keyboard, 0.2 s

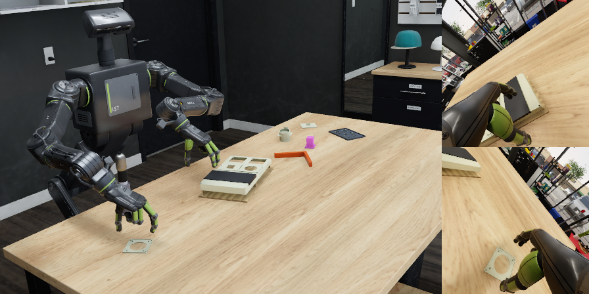R -280 668 1298, 1 100 0, 99 -1 -13, 84, tips 15 -3 124, 24 96 125, 6 96 125, -10 40 66, -21 39 60. L -105 623 1666, 6 100 -1, -94 6 33, 86, tips 15 4 125, 24 -97 126, 6 -97 125, -10 -40 66, -22 -39 59. Base. Camera 731, -2 32 95, 100 6 0

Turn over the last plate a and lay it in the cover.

R> f9 x2 thumb 0 2 0 index 0 -1 0 middle 0 -1 0 L> x1
